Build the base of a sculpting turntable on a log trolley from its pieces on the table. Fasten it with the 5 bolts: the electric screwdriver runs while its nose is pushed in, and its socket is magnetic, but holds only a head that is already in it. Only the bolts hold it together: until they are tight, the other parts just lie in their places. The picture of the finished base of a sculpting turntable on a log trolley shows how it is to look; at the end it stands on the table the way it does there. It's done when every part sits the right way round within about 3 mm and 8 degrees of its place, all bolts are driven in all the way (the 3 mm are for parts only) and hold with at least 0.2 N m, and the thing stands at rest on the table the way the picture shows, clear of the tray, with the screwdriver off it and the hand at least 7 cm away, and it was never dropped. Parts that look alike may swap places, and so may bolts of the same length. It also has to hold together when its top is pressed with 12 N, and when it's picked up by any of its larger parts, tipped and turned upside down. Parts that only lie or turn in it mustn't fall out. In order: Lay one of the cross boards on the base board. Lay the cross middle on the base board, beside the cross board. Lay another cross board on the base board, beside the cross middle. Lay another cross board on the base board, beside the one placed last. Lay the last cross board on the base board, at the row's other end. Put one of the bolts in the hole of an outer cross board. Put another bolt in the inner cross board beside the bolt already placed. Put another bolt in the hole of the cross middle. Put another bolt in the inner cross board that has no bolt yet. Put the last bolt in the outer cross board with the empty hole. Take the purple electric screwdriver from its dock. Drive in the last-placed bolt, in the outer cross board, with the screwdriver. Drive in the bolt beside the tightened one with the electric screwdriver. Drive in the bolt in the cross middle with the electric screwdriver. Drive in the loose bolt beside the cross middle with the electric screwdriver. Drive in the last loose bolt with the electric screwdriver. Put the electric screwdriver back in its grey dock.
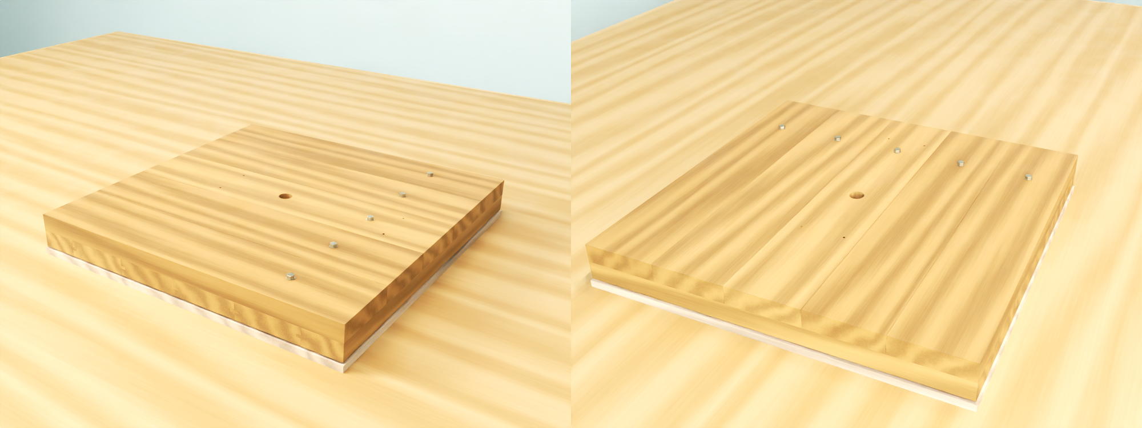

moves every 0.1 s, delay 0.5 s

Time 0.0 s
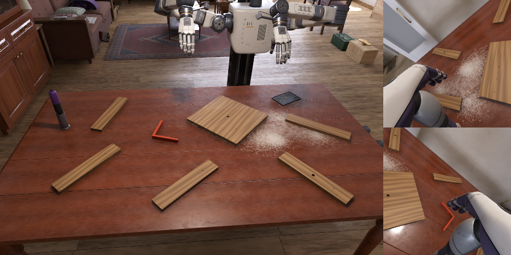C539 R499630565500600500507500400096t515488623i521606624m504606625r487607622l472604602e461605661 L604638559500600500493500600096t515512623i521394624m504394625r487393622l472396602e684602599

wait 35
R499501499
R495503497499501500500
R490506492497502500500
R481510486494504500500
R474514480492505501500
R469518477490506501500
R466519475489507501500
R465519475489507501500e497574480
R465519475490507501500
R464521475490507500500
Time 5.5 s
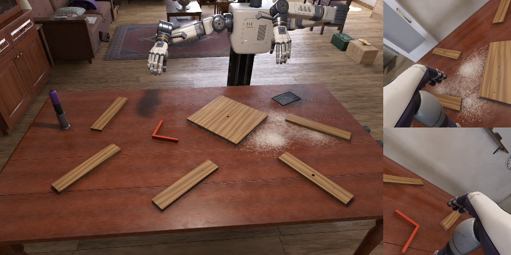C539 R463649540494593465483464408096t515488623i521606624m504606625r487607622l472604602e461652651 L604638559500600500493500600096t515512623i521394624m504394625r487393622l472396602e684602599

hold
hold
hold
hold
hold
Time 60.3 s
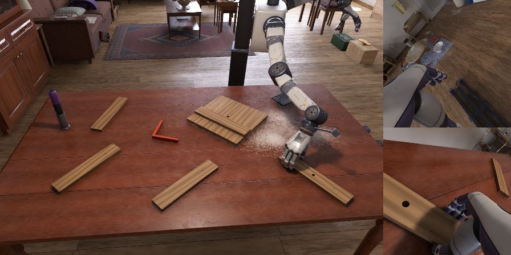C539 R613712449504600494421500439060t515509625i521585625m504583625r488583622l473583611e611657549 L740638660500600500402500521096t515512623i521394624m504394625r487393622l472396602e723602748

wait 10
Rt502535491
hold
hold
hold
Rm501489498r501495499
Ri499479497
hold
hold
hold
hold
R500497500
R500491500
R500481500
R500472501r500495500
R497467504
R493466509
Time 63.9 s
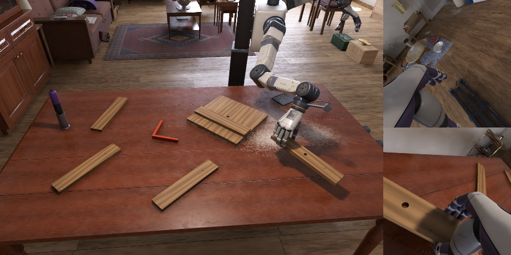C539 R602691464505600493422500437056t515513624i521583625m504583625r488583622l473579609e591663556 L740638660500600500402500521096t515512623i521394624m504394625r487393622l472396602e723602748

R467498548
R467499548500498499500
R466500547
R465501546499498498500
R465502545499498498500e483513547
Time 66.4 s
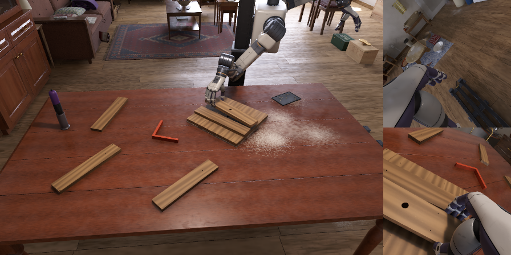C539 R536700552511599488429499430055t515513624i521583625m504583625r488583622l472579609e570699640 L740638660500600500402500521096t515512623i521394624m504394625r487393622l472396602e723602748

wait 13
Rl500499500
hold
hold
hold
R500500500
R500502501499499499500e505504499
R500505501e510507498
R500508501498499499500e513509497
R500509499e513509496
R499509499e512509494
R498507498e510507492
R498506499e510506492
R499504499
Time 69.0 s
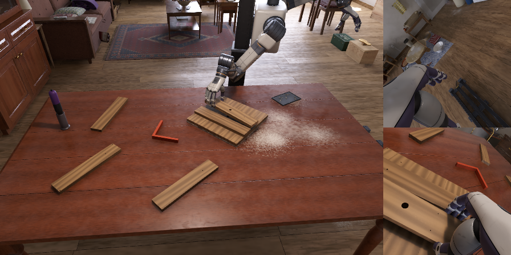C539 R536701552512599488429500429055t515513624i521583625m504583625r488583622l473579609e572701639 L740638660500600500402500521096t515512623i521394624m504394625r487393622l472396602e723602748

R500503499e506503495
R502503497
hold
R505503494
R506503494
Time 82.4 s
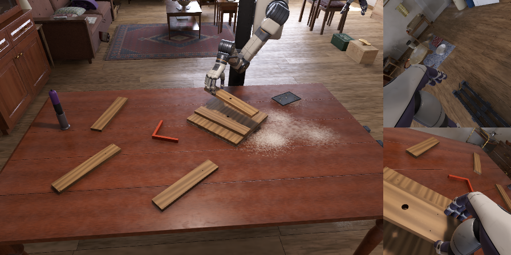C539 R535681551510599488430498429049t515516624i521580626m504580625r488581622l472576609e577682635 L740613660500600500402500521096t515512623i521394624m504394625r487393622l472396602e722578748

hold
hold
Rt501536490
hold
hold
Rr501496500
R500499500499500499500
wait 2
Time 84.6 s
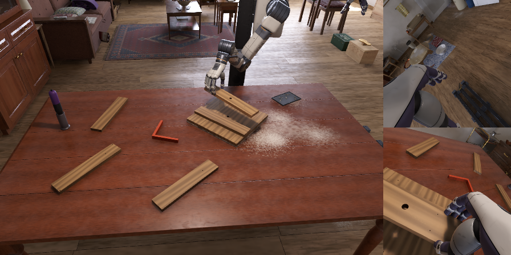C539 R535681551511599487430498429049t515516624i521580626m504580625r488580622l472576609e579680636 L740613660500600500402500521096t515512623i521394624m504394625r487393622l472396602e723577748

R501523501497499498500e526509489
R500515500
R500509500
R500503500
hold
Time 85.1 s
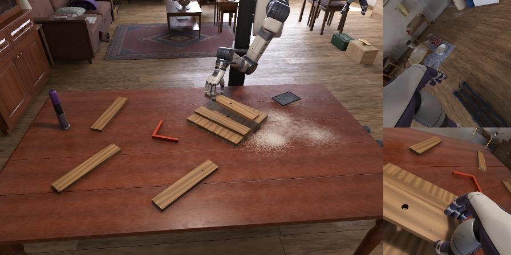C539 R536692552514597482431497428049t515516624i521580626m504580625r488580622l472576609e591686635 L740613660500600500402500521096t515512623i521394624m504394625r487393622l472396602e723577748

hold
Rm501489497
hold
hold
Rt501536490
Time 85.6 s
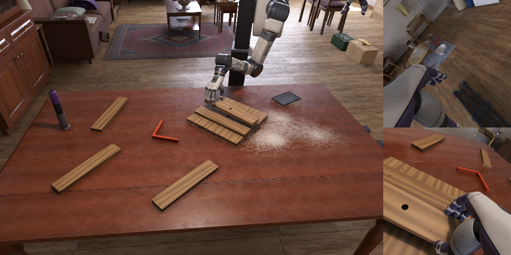C539 R536700552515597480431496427049t515516624i521580626m504580625r488580622l472576609e598688632 L740613660500600500402500521096t515512623i521394624m504394625r487393622l472396602e723577748

hold
hold
Rl498497500
Rr500496499
Rl498498500
hold
Rr500497500
hold
hold
Rt502536490
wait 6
R500501500
R500503500500501499500
R500506500501501499500
R500509500
R499510499
R499509499
R498506499
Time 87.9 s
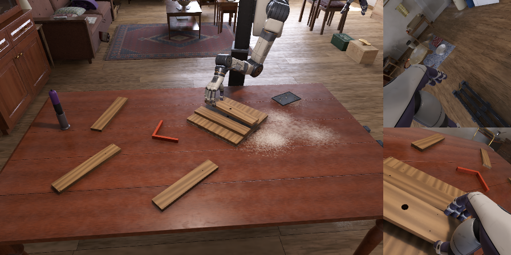C539 R536700552515597480431496427049t515515624i521580626m504580625r488580622l472576609e598688632 L740613660500600500402500521096t515512623i521394624m504394625r487393622l472396602e723577748

R499505499
R499504499l499498501
Re504501497
R500501500
hold
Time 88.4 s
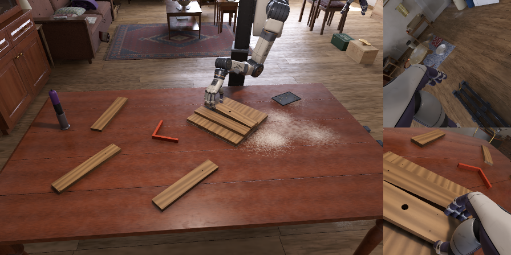C539 R536704551515597481431497428049t515515624i521580626m504580625r488580622l472576609e599688632 L740613660500600500402500521096t515512623i521394624m504394625r487393622l472396602e723577748

hold
R501500499
hold
R502501498
R502501498
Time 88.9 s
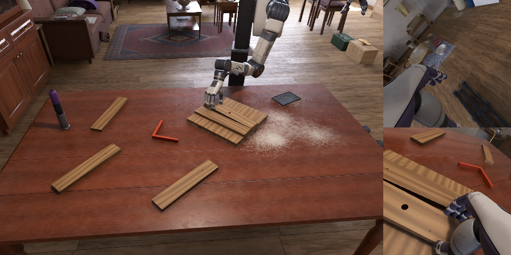C539 R535706551515597481431497428049t515515624i521580626m504580625r488580622l472576610e600688631 L740613660500600500402500521096t515512623i521394624m504394625r487393622l472396602e723577748

hold
R502501499
hold
R500501500
R498499501
R498499502
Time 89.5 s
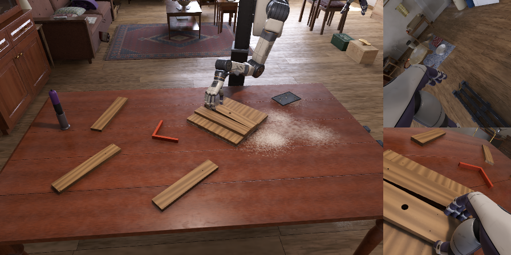C539 R536706551515597482431497428049t515515624i521580626m504580625r488580622l472576610e600688631 L740613660500600500402500521096t515512623i521394624m504394625r487393622l472396602e723577748

hold
R499500501t502537489
R499500501500501500500
hold
hold
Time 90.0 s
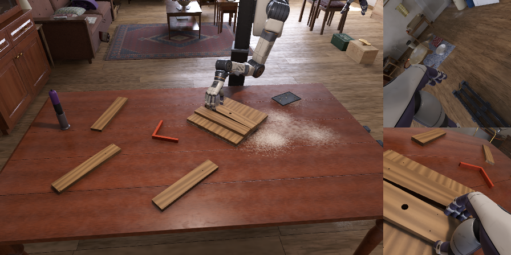C539 R536706551515597481431497428049t515515624i521580626m504580625r488580622l472576610e600689631 L740613660500600500402500521096t515512623i521394624m504394625r487393622l472396602e723577748

hold
Rt501536490
Rl498499500
Rt502537489
hold
Rl498498500
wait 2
Rt501536490
hold
Rt501537489
hold
Rr500496499
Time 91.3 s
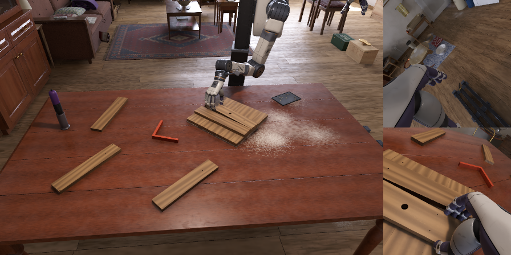C539 R536706551515597481430497428049t516515624i521579626m505580625r488580622l472576609e600689631 L740613660500600500402500521096t515512623i521394624m504394625r487393622l472396602e723577748

Rt501536490l498497500
hold
R499499501
Rr500497500
Rm500490498
Rl499498500
Ri499480496
R499497501t501537489
R499496501
R498495501500500500500l499497500
hold
R499500501501500500500t502536490
R499503500
R500503500 L501500500
hold
R501501500
R501501499
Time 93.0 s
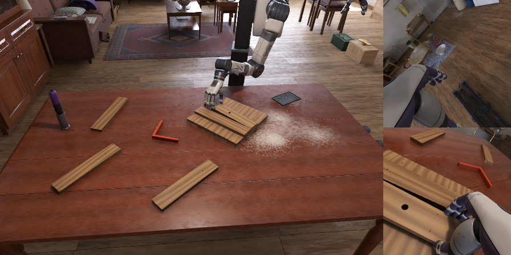C539 R535705551515597482431497428049t515515624i521580626m504580625r488580622l472576609e599688631 L740613660500600500402500521096t515512623i521394624m504394625r487393622l472396602e723577748

hold
R502501499
R502501499
hold
R501500499
hold
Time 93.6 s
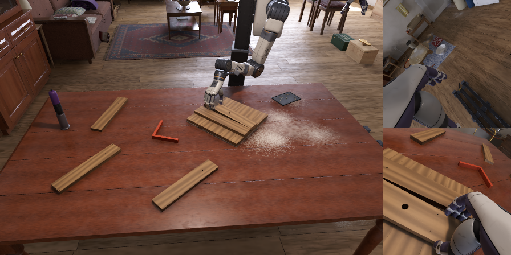C539 R535706551515597483431498428049t515515624i521580625m504580625r488580622l472576609e599688631 L740613660500600500402500521096t515512623i521394624m504394625r487393622l472396602e723577748

hold
R500501499t502537489
R499501500
Rt502536490
hold
R499500500l500497500
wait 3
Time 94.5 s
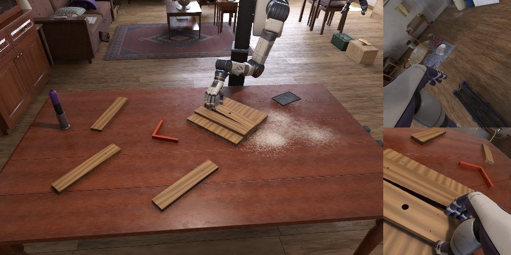C539 R536706551515597483431498428049t515516624i520579625m504580625r488580622l471576609e599688631 L740613660500600500402500521096t515512623i521394624m504394625r487393622l472396602e723577748

hold
hold
hold
Rl501497500
hold
hold
hold
Rt503536489
hold
hold
hold
Rt502536490
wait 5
Rt502534491i500481497
R501499500t502532492i500482497m500491498
R502499500t501517497i500491499m500495499r500499500l500499500
Rt500501500i499500500m500499500r500500501l500501500
R502499501500500501500t500498500i500502500m500502500r500502500l500503500
Rt500497500i500504500m500504500r500504500l500505500
R501498501497500503500t500489499i500510500m500511500r500510499l500512500e510502500 L500500500
R502496502493500506500i500509500r500506499l500511500e523505499
R503496504489500510500t500495500i500502500m500502500l501507499e535506499
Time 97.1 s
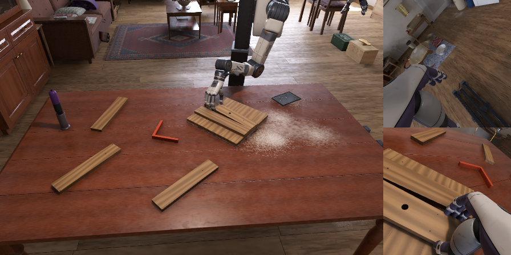C539 R536706551515597483430498428050t515515624i521580625m504580625r488580622l472576609e599688631 L740613660500600500402500521096t515512623i521394624m504394625r487393622l472396602e723577748

R504495504487500512500t500501501e541506500
R502496503488499511500e534503500
R499497500491498509500t500502500e522501498
R495498498495497506500l499503499
R493499495498496502500e497500493
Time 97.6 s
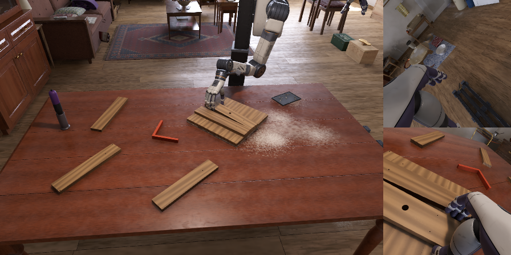C539 R536705551511597479431492428070t515505624i520590626m504590625r488588622l471588609e603689631 L740613660500600500402500521096t515512623i521394624m504394625r487393622l472396602e723577748

R492499494499496500500
R494499494500496500500t500501500
R495500496500497500500e487499505
R496500496500497500500
R496500497500498500500
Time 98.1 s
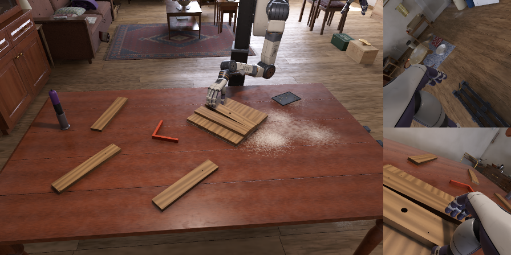C539 R536703551496593463436469430067t515506624i520588626m504588625r488588621l473587610e617691631 L740613660500600500402500521096t515512623i521394624m504394625r487393622l472396602e723576748

R496499497500498500500
hold
hold
hold
hold
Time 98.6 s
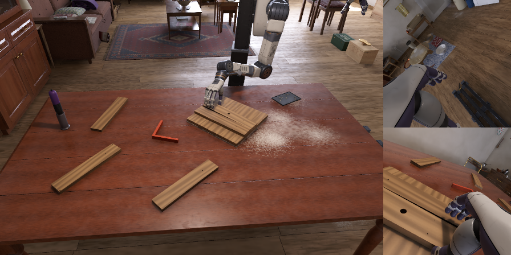C539 R533702549498593462440469426067t515506624i520588626m504588625r488588621l473587610e611690630 L740613660500600500402500521096t515512623i521394624m504394625r487393622l472396602e723576748

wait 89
R500498500
R501495502
R503490500
R506486495501501500500
R510482483502502499500t500491500i501509500m500509500r500509500l500507498
R515481469503504499500
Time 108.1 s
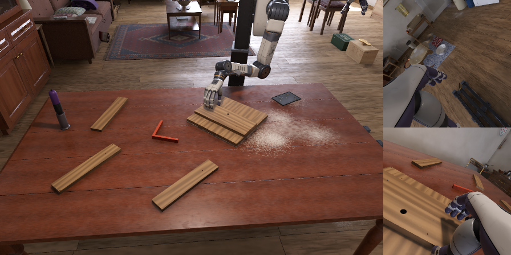C539 R532702548499593462441469425067t515506624i520588626m504588625r488588621l473587610e609690630 L740613660500600500402500521096t515512623i521394624m504394625r487393622l472396602e723576748

R520483458504505498500l500507497
R525485453505506498500l499506497e513496454
R528487453505506498500
R531489456504506498500
R534491458504506498500
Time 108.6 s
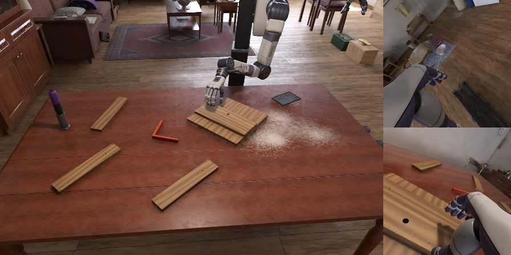C539 R535696545499593464440470426077t515501625i521593626m504593626r488593621l473590609e609690628 L740613660500600500402500521096t515512623i521394624m504394625r487393622l472396602e723576748

R537493461505506498500
R540494463505506499500
R542496467505505499500
R544498470504505498500
R546499474504506498500
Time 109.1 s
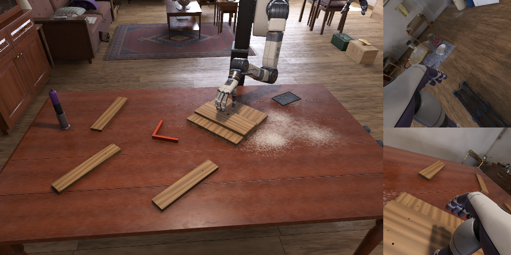C539 R548690523499596471432478430084t515497624i521597626m504596625r488597621l473593608e615688607 L740613660500600500402500521096t515512623i521394624m504394625r487393622l472396602e723577748

R548501478504506498500
R549500483504506498500
R551500488505505498500
R552500493505505498500
R553500498505505498500
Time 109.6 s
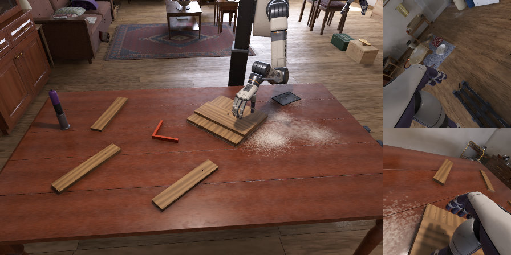C539 R568688506499598478425485436084t515497624i521597626m504596625r488597621l473593608e627683594 L740613660500600500402500521096t515512623i521394624m504394625r487393622l472396602e723577748

R553499503504506498500
R552498508504506498500
R550499512504506498500
R543499513504505498500
R531499511503503499500e515497509
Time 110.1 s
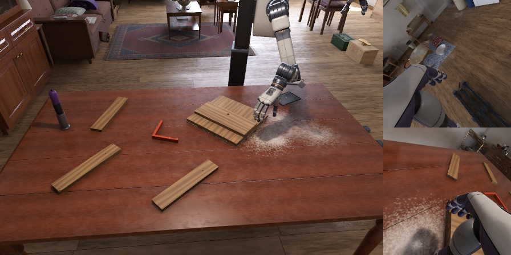C539 R592688500501599486418492443084t515497624i521597626m504596625r488597621l473593608e642677589 L740613660500600500402500521096t515512623i521394624m504394625r487393622l472396602e723577748

R519500508502502499500
hold
R502500501501500499500
hold
hold
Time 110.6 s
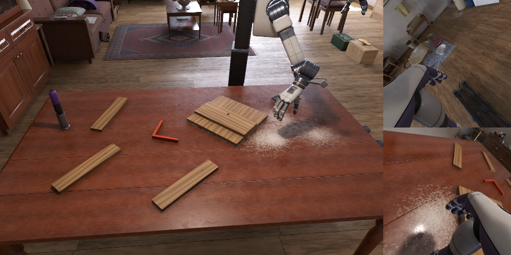C539 R616687504503600492413498451084t515497624i521597626m504596625r488597621l473593608e657673593 L740613660500600500402500521096t515512623i521394624m504394625r487393622l472396602e723577748

hold
hold
hold
hold
B499500499
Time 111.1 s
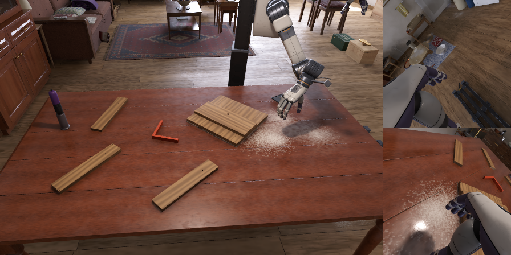C539 R619687506503600493413500451084t515497624i521597626m504596625r488597621l473593608e659673595 L740613660500600500402500521096t515512623i521394624m504394625r487393622l472396602e723577748

B495499494
B487496484
B477493473
B468491463
B461487455
B454483446
B448479439
B444474433
B442470430
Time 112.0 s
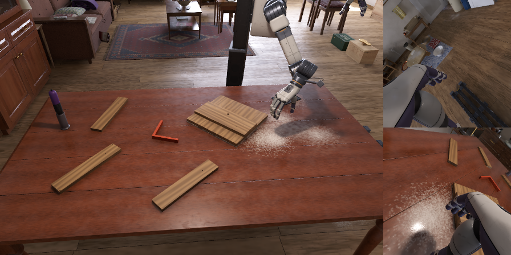C539 R607687506502600493411499455084t515497624i521597626m504596625r488597621l473593608e649673592 L735614654500600500403500525096t515512623i521394624m504394625r487393622l472396602e720577743

B440466426
B441462425
B444459426
B448457428
B454456432
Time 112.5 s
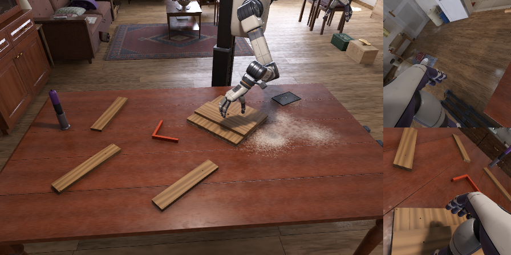C539 R542687508501600493403500474084t515497624i521597626m504596625r488597621l473593608e602673584 L697613628500600500410500544096t515512623i521394624m504394625r487393622l472396602e702577717

B460458437
B466462443
B472466451
B479472460
B486478470
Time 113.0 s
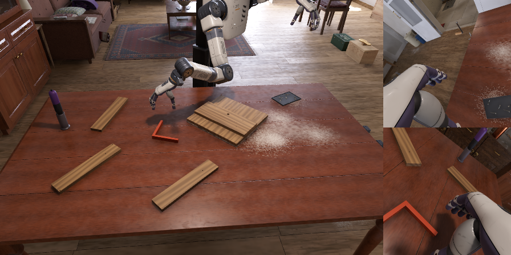C539 R458687524500600493400500501084t515497624i521597626m504596625r488597621l473593608e537673580 L640613596500600500426500567096t515512623i521394624m504394625r487393622l472396602e669577681

R502499500 B491486480
B495494491
hold
hold
hold
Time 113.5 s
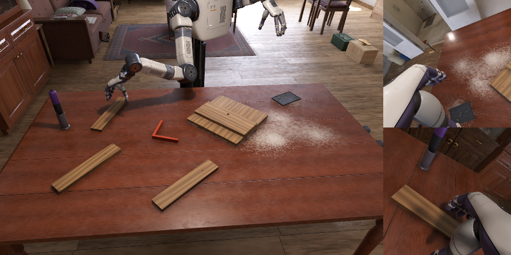C539 R401687543499600493402500521084t515497624i521597626m504596625r488597621l473593608e490673582 L594613578501600500440500580096t515512623i521394624m504394625r487393622l472396602e640577655

hold
hold
hold
hold
hold
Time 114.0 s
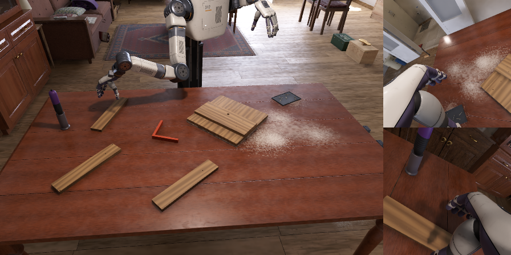C539 R392687547498600493403500525084t515497624i521597626m504596625r488597621l473593608e483673583 L587613575500600500443500582096t515512623i521394624m504394625r487393622l472396602e634577650

hold
hold
hold
hold
hold
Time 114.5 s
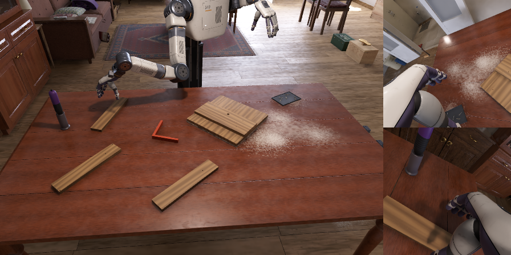C539 R392687547498600493403500525084t515497624i521597626m504596625r488597621l473593608e482673583 L586613575500600500443500582096t515512623i521394624m504394625r487393622l472396602e634577650

hold
hold
hold
R500500501 L500500501
hold
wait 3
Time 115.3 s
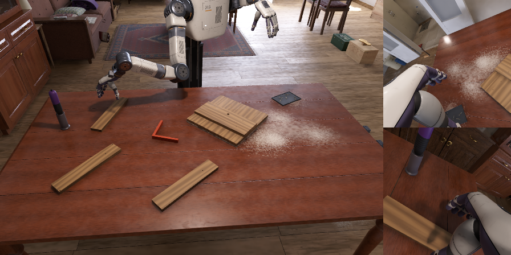C539 R392687547498600493403500525084t515497624i521597626m504596625r488597621l473593608e482673583 L586613575500600500443500582096t515512623i521394624m504394625r487393622l472396602e634577650

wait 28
R500501500
R499504500
R498510500
R497517500500501500500
R497523501
R497526501
R496527501500501500500
R497526501
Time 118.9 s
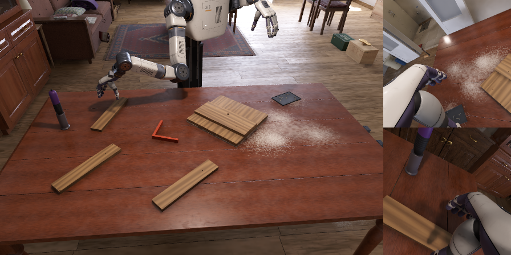C539 R392688547498600493403500525084t515497624i521597626m504596625r488597621l473593608e483673584 L586613575500600500443500582096t515512623i521394624m504394625r487393622l472396602e634577650

R498522500
R500515500
R500509500
R500504500
R500501500
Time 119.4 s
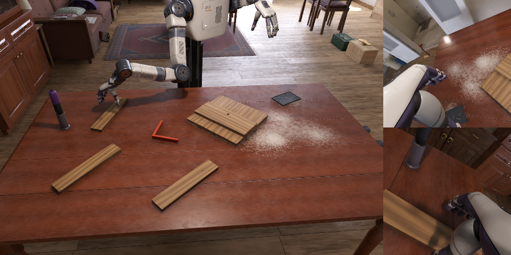C539 R391698547498600493403500526084t515497624i521597626m504596625r488597621l473593608e483675587 L586613575500600500443500582096t515512623i521394624m504394625r487393622l472396602e635577650

hold
hold
hold
hold
hold
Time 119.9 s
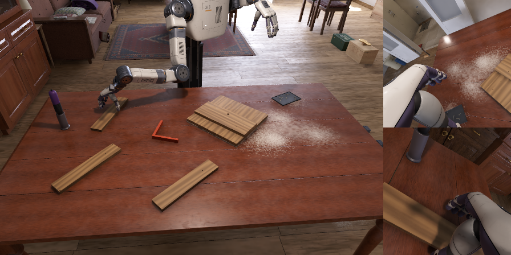C539 R390705547498600493404500526084t515497624i521597626m504596625r488597621l473593608e483677589 L586613575500600500443500582096t515512623i521394624m504394625r487393622l472396602e635577650

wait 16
R500501500
R500503500
R500507500
R500511500
R500513500
R499513500
R499511500
R500509500
R500505500
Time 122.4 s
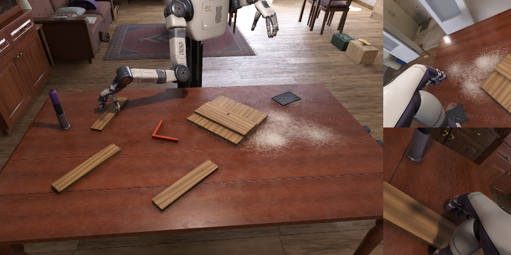C539 R390706547498600493404500527084t515497624i521597626m504596625r488597621l473593608e483677589 L586613575500600500443500582096t515512623i521394624m504394625r487393622l472396602e634577650

hold
hold
Rt500505500i500496500m500495500r500494500l499494502
hold
Rt500505500i500496500m500495500r500494500l499495501
